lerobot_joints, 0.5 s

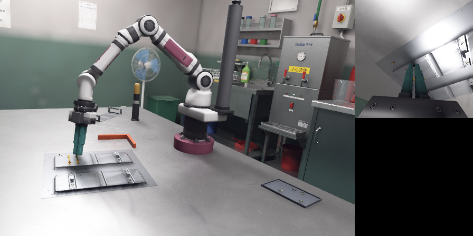R joints 10 48 94 8 36 -76, 469 -43 27, 15 13 -98, -67 74 0, 4. Camera 711 862 376, -57 -79 -22, -82 56 10
{"j1.pos": 9.8, "j2.pos": 48.0, "j3.pos": 94.3, "j4.pos": 8.2, "j5.pos": 36.1, "j6.pos": -76.2, "grip.pos": 6}

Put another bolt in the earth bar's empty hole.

{"j1.pos": 9.8, "j2.pos": 48.0, "j3.pos": 94.3, "j4.pos": 8.2, "j5.pos": 36.1, "j6.pos": -76.1, "grip.pos": 24}
